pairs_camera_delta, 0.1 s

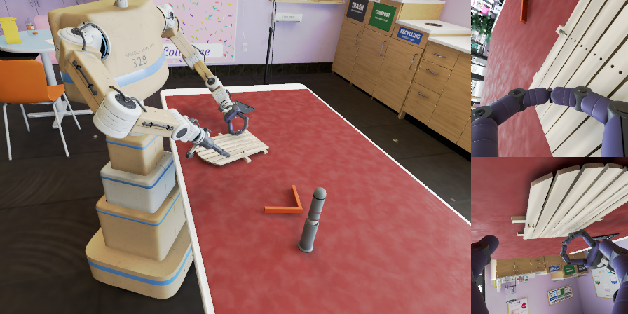R -77 -43 1228, 37 20 90, -72 -56 42, 110, tips 0 -64 146, 0 63 147. L 34 -112 1429, 46 80 -39, -70 59 40, 1, tips 0 9 130, 0 -8 131. Base. Camera 758, 6 -83 -56

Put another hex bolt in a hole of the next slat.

R: thumb thumb_x=+0 thumb_y=+0 thumb_z=+0 index index_x=+0 index_y=+0 index_z=+0 | L: position x=-1 y=+8 z=-16 rotation rx=-7.6 ry=-7.7 rz=+3.0 grip=-1 thumb thumb_x=+0 thumb_y=-4 thumb_z=-2 index index_x=+0 index_y=+8 index_z=-5 | base forward=+0 left=+0 turn_left=+0.0
